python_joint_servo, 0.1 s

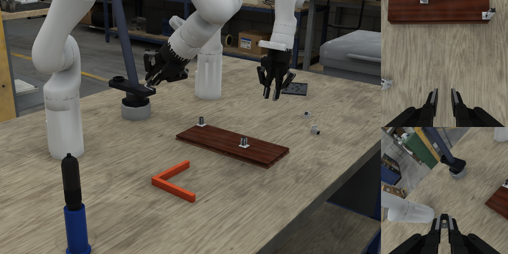R joints 11 31 -10 102 -14 91 117, 258 -176 225, -73 7 -68, 53 69 -49, 12. L joints -21 25 -26 129 -5 28 90, 366 265 97, -1 -22 -97, -100 -2 1, 25. Camera 1074 -1027 571, -58 72 -38, 77 63 1
right.servo_j([0.185, 0.538, -0.171, 1.784, -0.240, 1.581, 2.036])
right.gripper.move(0.012)
left.servo_j([-0.368, 0.438, -0.456, 2.249, -0.080, 0.492, 1.571])
left.gripper.move(0.025)

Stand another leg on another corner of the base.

right.servo_j([0.242, 0.641, -0.224, 1.762, -0.255, 1.477, 2.204])
right.gripper.move(0.000)
left.servo_j([-0.592, 0.515, -0.545, 2.206, -0.137, 0.529, 1.771])
